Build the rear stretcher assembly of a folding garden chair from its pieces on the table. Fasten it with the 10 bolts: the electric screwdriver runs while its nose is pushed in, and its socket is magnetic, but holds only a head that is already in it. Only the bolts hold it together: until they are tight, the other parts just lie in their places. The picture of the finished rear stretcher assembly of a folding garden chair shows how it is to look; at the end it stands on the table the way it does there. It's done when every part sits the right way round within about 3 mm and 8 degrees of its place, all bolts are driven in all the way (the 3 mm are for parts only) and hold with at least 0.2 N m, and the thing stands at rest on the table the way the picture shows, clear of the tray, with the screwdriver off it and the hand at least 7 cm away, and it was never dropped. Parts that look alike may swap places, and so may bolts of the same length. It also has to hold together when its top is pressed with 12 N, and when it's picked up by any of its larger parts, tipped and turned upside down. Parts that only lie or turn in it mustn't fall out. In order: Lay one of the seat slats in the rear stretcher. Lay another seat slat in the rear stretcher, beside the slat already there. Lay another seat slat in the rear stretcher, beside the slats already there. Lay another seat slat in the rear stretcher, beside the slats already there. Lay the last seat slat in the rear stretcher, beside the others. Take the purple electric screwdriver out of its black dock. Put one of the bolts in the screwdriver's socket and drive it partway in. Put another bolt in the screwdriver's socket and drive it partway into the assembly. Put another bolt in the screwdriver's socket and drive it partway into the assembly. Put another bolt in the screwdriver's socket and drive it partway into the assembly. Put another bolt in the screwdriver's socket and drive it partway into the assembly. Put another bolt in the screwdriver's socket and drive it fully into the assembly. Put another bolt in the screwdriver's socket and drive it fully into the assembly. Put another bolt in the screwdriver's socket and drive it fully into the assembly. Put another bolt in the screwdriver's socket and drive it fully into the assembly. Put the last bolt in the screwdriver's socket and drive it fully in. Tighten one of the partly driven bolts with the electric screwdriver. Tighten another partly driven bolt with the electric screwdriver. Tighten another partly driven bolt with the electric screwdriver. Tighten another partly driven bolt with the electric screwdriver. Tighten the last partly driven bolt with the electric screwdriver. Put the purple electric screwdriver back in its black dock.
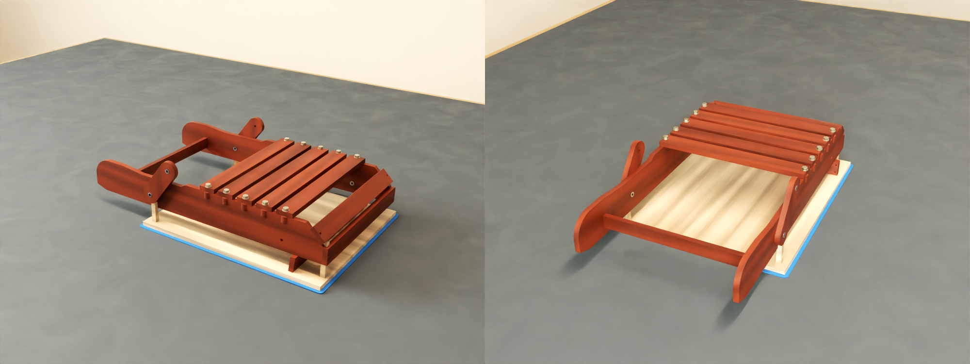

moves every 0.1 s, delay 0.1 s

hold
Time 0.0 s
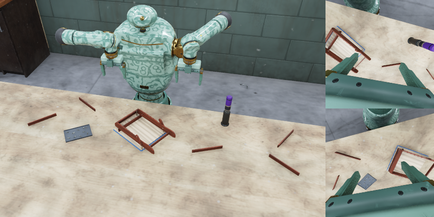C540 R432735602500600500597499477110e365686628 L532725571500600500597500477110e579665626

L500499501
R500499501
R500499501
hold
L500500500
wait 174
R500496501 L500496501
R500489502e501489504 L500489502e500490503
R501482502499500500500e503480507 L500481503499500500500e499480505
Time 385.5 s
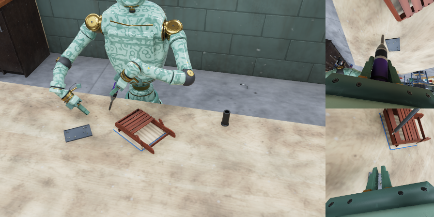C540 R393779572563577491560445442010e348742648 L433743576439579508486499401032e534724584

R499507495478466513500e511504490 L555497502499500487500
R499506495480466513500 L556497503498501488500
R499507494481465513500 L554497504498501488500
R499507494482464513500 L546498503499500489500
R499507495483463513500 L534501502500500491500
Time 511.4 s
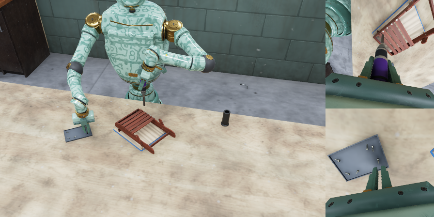C540 R392794552500600500597500523010e372735620 L469739581466594505485499401032e557707588

R498511506500511500500
R499510505499507500500
R500507503500503500500
R500504501
R501502499
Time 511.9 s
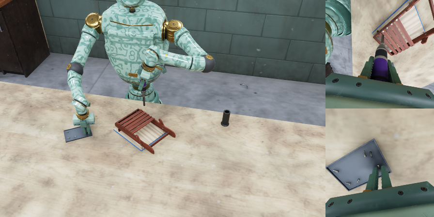C540 R392799554500600500600500510010e372737622 L469739582466594505485499401032e557707588

R500502500
hold
hold
R499500500500500500497
hold
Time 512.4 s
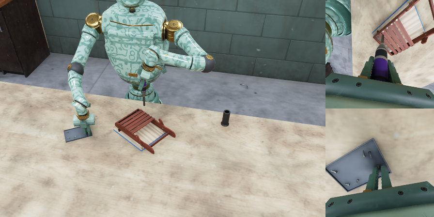C540 R392800553501600500599499510009e372737622 L469739582466594504485499401032e557707588

hold
hold
R500500501500500500495
hold
hold
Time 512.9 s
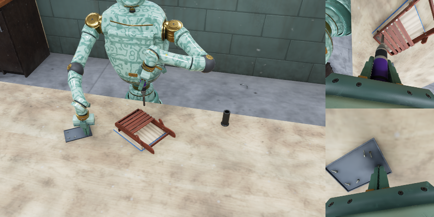C540 R392800553501600500600499510002e372737622 L469739582466594505485499401032e557707588

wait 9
R501496500 L495499500501500501500
R501485501500501500500 L482500498501500504500
R501477503499506497500 L469502496501500508500
R501479509500519490500 L457503495501500511500e473523492
R502485514501530484500 L449503495501500512500
